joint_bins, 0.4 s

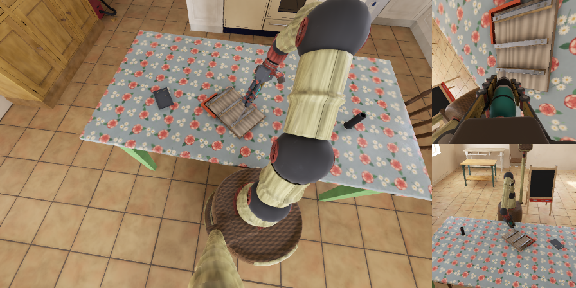R joints 29 17 28 87 18 71 -61, 501 -166 931, -18 42 -89, 35 -82 -46, 34. Torso joints 154. Base. Camera 34 169 1623, 38 -13 -92, -31 -95 0

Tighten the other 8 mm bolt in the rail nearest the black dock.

127 127 127 128 125 127 131 2 128 128 128 128
